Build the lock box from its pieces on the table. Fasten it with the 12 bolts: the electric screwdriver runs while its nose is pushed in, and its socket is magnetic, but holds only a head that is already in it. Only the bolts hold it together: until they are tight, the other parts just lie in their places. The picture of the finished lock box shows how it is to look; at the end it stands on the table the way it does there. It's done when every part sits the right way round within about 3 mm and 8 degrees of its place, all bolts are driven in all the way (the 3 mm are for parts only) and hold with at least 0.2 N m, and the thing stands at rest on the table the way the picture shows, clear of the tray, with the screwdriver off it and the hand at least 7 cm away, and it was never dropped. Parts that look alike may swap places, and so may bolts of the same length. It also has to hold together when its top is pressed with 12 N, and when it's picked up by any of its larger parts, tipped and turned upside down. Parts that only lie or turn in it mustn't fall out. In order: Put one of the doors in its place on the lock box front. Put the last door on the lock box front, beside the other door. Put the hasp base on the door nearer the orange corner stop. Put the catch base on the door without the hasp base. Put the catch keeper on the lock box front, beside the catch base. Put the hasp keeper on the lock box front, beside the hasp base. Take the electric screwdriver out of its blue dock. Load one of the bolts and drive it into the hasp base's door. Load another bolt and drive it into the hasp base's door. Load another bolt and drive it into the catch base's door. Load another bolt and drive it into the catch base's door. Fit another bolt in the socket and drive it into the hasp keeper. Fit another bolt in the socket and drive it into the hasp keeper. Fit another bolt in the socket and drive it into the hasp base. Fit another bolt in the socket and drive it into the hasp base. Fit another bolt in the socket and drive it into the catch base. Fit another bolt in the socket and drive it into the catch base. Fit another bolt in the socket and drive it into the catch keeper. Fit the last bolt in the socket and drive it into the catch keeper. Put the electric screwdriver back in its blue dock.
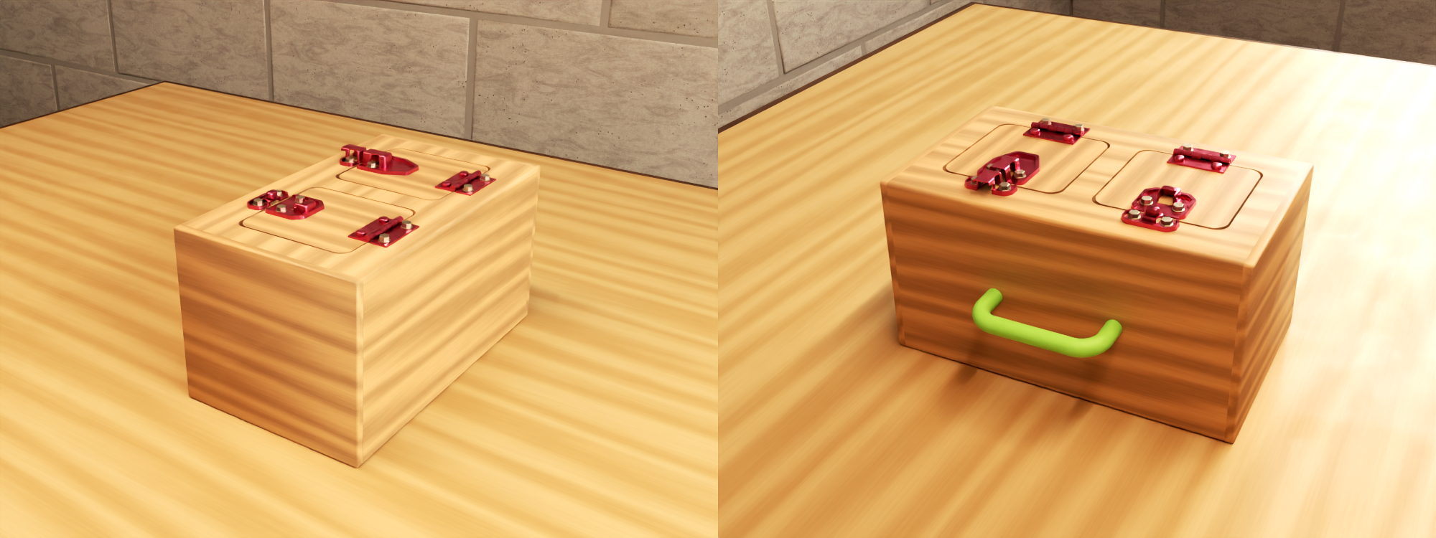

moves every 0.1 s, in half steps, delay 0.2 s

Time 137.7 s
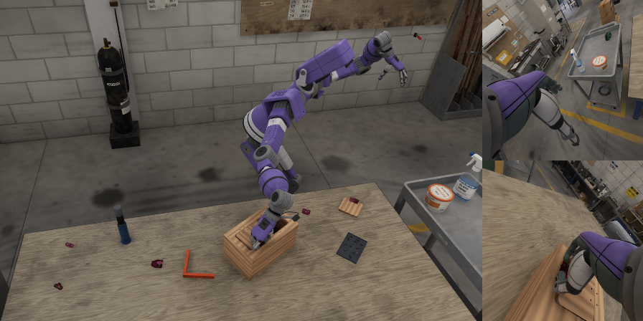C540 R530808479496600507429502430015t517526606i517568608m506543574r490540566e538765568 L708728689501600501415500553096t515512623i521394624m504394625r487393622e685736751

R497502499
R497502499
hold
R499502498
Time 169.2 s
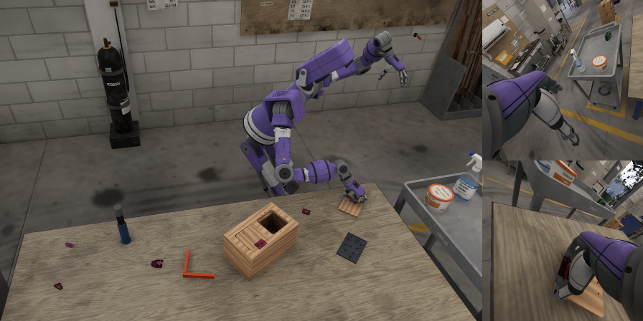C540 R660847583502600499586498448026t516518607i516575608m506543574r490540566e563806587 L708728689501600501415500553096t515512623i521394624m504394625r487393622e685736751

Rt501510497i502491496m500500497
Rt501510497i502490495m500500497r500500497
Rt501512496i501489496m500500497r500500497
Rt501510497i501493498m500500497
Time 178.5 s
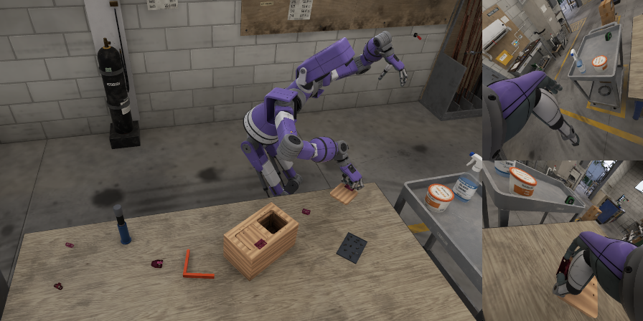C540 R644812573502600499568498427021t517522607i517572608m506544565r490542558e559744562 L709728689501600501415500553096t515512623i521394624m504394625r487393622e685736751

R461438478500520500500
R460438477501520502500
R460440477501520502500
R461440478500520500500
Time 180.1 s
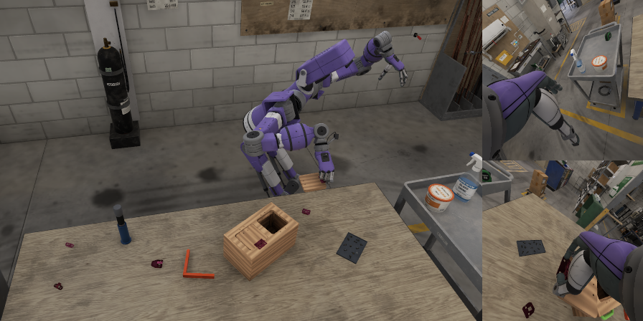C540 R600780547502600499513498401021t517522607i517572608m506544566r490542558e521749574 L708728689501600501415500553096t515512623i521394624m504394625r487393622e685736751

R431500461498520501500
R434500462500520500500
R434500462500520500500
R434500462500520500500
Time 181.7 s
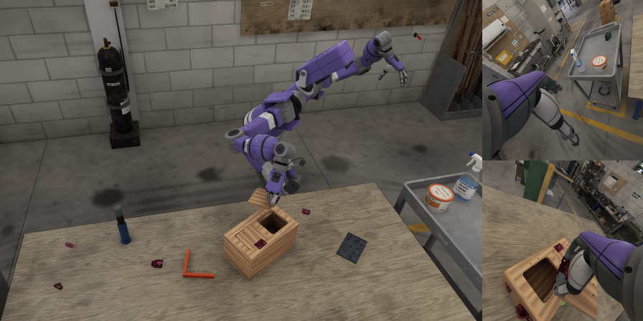C540 R543783514502600497454498411021t517522607i517572608m506544566r490542558e503759590 L708728689501600501415500553096t515512623i521394624m504394625r487393622e685736751

R442528465499520503500
R440530466498520501500e502504499
R437530465498520501500
R440528466498520501500
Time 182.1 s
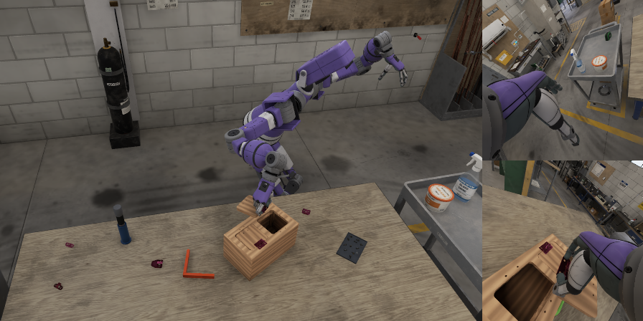C540 R530790506501600497441498419021t517522607i517572608m506544566r490542558e503760591 L708728689501600501415500553096t515512623i521394624m504394625r487393622e685736751

R445528468498520501500
R452524472498516501500
R459520477500514500500
R470514483500510500500
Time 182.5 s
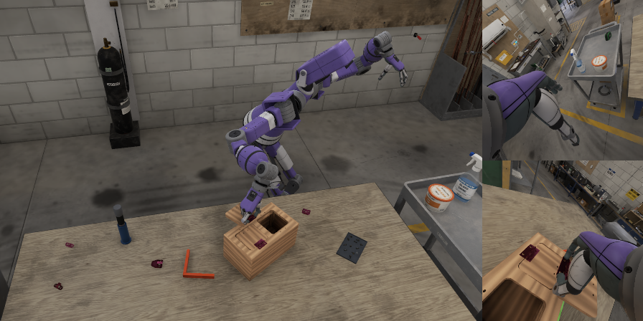C540 R518796499501600496431498428021t517522607i517572608m506544566r490542558e505759589 L708728689501600501415500553096t515512623i521394624m504394625r487393622e685736751

R482508489498506501500
R489504494498504501500
hold
hold
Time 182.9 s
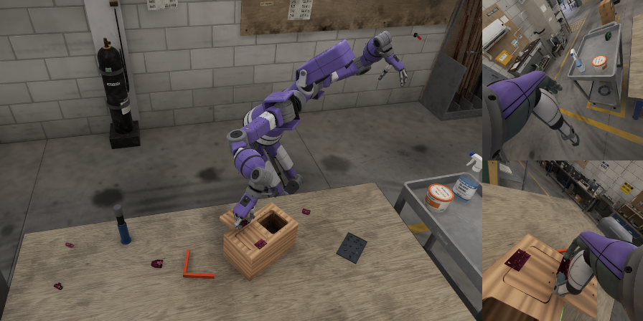C540 R513798497501600496427498432021t517522607i517572608m506544566r490542558e506758588 L708728689501600501415500553096t515512623i521394624m504394625r487393622e685736751

hold
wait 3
B503503500
B509509500
B516517500
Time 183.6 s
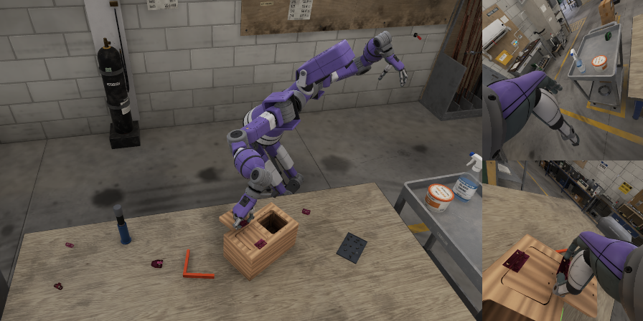C540 R513798497501600496426498432021t517522607i517572608m506544566r490542558e506758588 L709727689501600501415500553096t515512623i521394624m504394625r487393622e686736751

R507496501501500502500 B522524500
B527528500
B531532500
R500500500 B531533500
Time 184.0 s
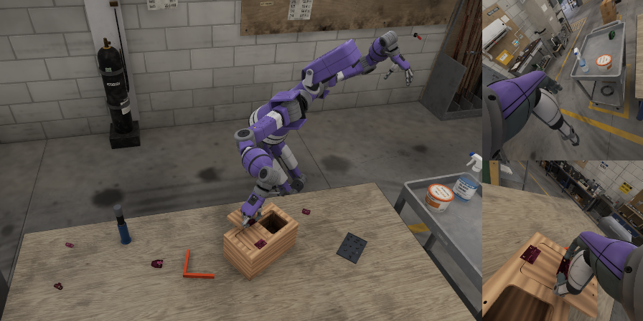C540 R526798500501600496427498432021t517522607i517572608m506544566r490542558e519758591 L721728692501600501415501553096t515512623i521394624m504394625r487393622e698736754

B530531500
B528529500
B523524500
B517518500
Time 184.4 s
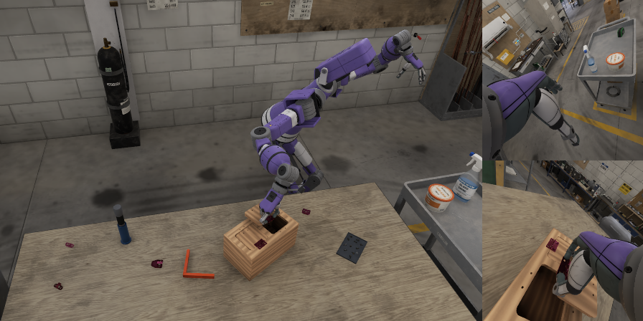C540 R544798505501600496426498432021t517522607i517572608m506544566r490542558e537758596 L740728697501600501415500553096t515512623i521394624m504394625r487393622e717736759

B510511500
hold
hold
hold
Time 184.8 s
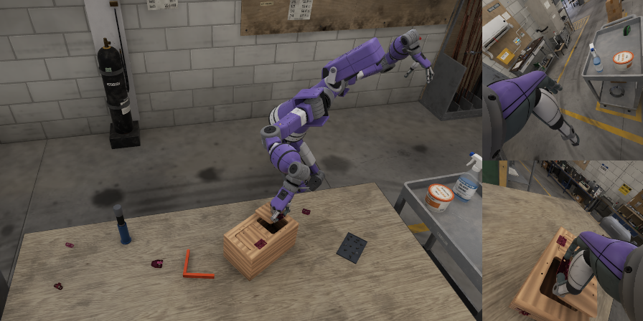C540 R552798507501600496426498432021t517522607i517572608m506544566r490542558e544758598 L748728699501600501415500553096t515512623i521394624m504394625r487393622e724736761

hold
hold
hold
hold
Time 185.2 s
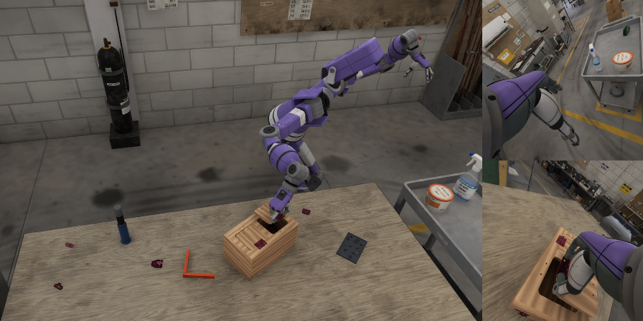C540 R551798506501600496426498432021t517522607i517572608m506544566r490542558e544758598 L747728699501600501415500553096t515512623i521394624m504394625r487393622e723736761

hold
hold
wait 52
R502500499502500499500
R504504494505498496500
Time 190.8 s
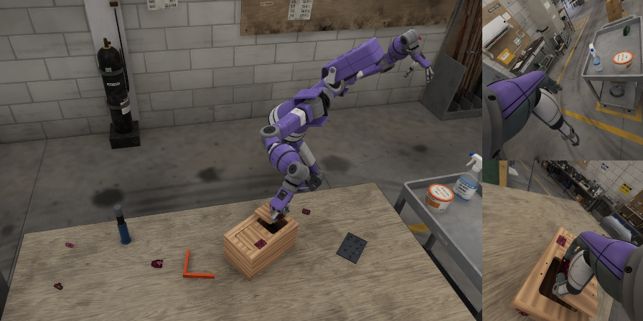C540 R551798507501600496426498432021t517522607i517572608m506544566r490542558e544758598 L747728699501600501415500553096t515512623i521394624m504394625r487393622e724736761

R508508488507498490500
R514514482511496486500
R517516479512496483500
R512514483509498487500
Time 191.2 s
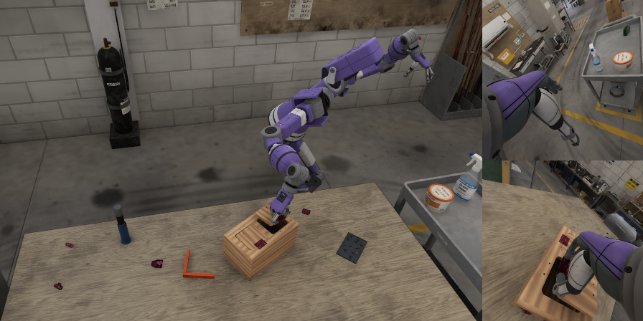C540 R553800504508600502428507431021t517522607i517572608m506544566r490542558e547757594 L747728699501600501415500553096t515512623i521394624m504394625r487393622e724736761

R507514492506498493500
R503514496
R499512498
R497510499
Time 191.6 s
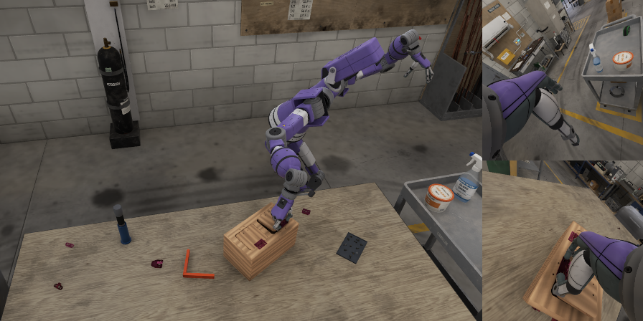C540 R555803502514599506430515430021t517522607i517572608m506544566r490542558e550756591 L747728699501600501415500553096t515512623i521394624m504394625r487393622e724736761

R496506497
R496504495
R496502495499500503500
R496502500496502506500
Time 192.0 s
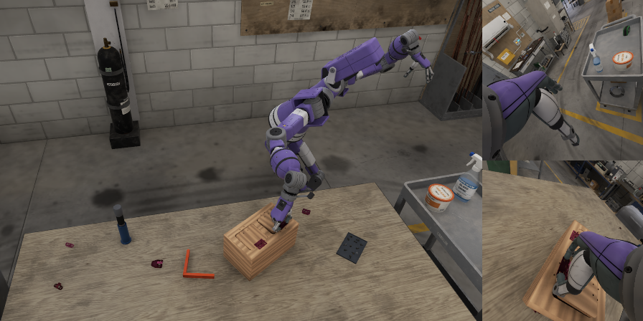C540 R554805501514599506430514430021t517522607i517572608m506544566r490542558e550756591 L747728699501600501415500553096t515512623i521394624m504394625r487393622e724736761

R499504503493502508500
R500506504492502511500
R501506502493500510500
R503508501499500507500
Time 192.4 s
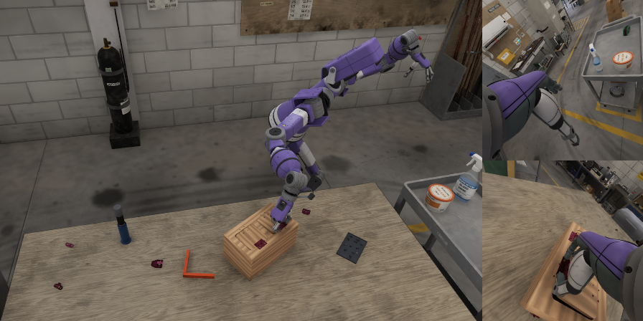C540 R554806502508600502428507431021t517522607i517572608m506544566r490542558e549756592 L747728699501600501415500553096t515512623i521394624m504394625r487393622e724736761

R503508501503500505500
R503508501504500505500
R501508502507500506500
R502508499507500506500
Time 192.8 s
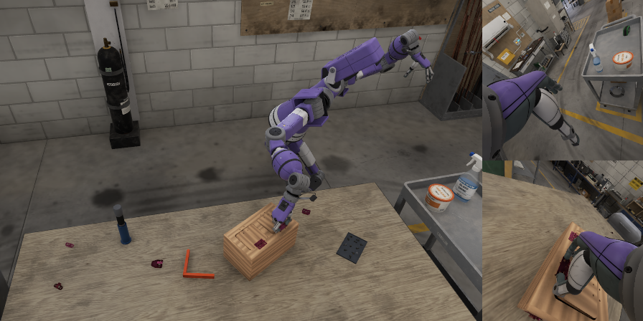C540 R554808502504600502428504431021t517522607i517572608m506544566r490542558e549756592 L747728699501600501415500553096t515512623i521394624m504394625r487393622e724736761

R502508499507500506500
R502508499504500505500
R502504499504500503500
hold
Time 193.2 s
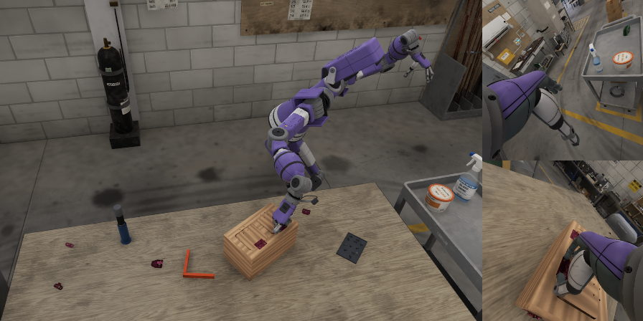C540 R554810502500600507428504431021t517522607i517572608m506544566r490542558e552755590 L747728699501600501415500553096t515512623i521394624m504394625r487393622e724736761

R500500500
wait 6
R500502500
hold
hold
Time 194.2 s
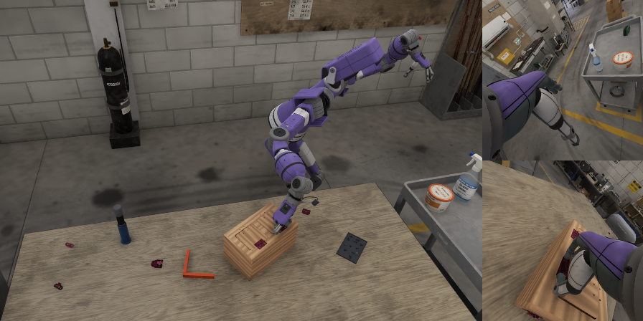C540 R554810502499600507428505431021t517522607i517572608m506544566r490542558e552755589 L747728699501600501415500553096t515512623i521394624m504394625r487393622e724736761

hold
R500502500
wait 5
Re499478498
hold
hold
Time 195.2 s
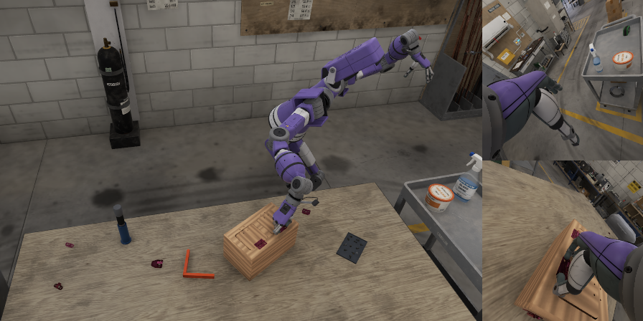C540 R554810502499600507428505431021t517522607i517571607m506544566r490542558e552753589 L747728699501600501415500553096t515512623i521394624m504394625r487393622e723736761

R500502500500500500500
hold
hold
hold
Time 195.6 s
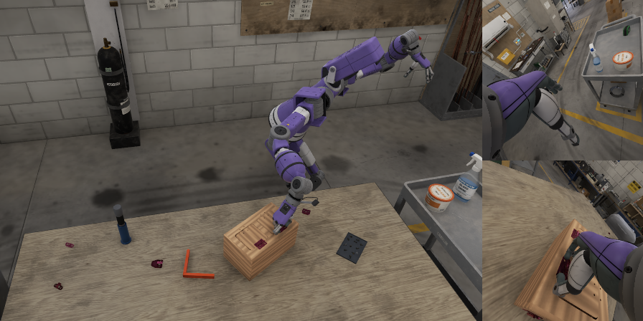C540 R554810502499600507428504431021t517522607i517571607m506544566r490542558e552752589 L747728699501600501415500553096t515512623i521394624m504394625r487393622e723735762

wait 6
Rt500503499i500498500m500500501r500499502
Rt500498500i500503501m500499504r500499504
Rt499494501i499507502m500499507r500498507
Rt498493501i499508502m500500506r500499506
Rt498493501i499509502m500500504
Rt499495501i498508502
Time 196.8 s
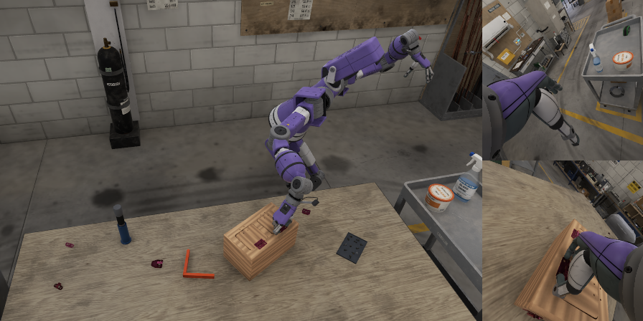C540 R555810502499600507428504431027t516517608i516574607m506543572r490540565e552752589 L747728699501600501415500553096t515512623i521394624m504394625r487393622e723735762

Rt500499500m500500501
Ri499506502
Rt500499502i498508505
R498502501t500500501i498507504
R498502501t500497506i498511509
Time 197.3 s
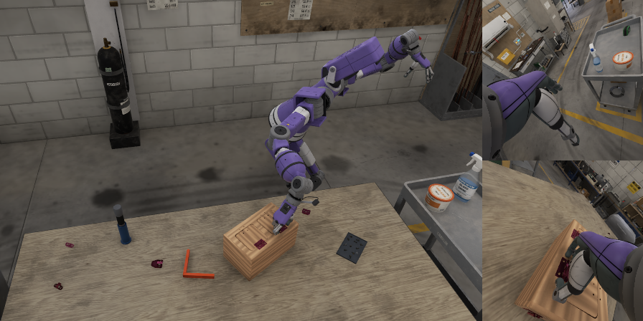C540 R555810502499600507428504431032t515514608i516579608m506543574r490540566e552752589 L747728699501600501415500553096t515512623i521394624m504394625r487393622e723735762

R497504499t500497504i499511508
Ri499511508
Rt500499501
hold
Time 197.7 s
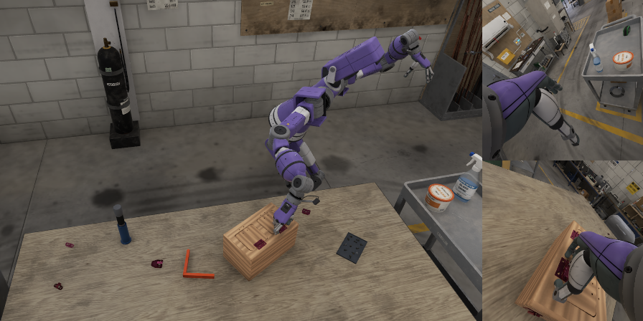C540 R555808502499600506428503431037t515511613i515581615m506543574r490540566e552752589 L747728699501600500415500553096t515512623i521394624m504394625r487393622e723735762

Ri500510502
R494516501
Ri501510501
R494514501i501509500
R494510501
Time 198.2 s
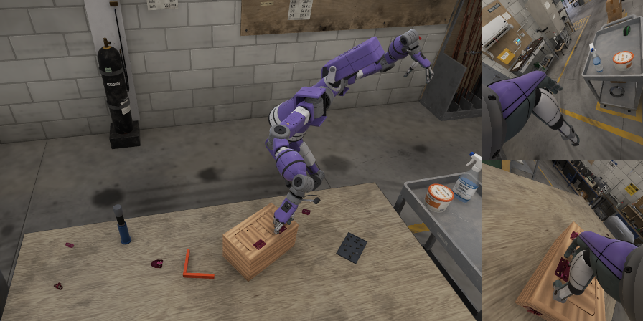C540 R555808502498600505428502431038t515510614i515584617m506543574r490540566e552752589 L747728699501600500415500553096t515512623i521394624m504394625r487393622e723735762

R494504501505502497500
R492492506505502497500
R491482513t501505493i500494494
R490476522504500498500i500490493
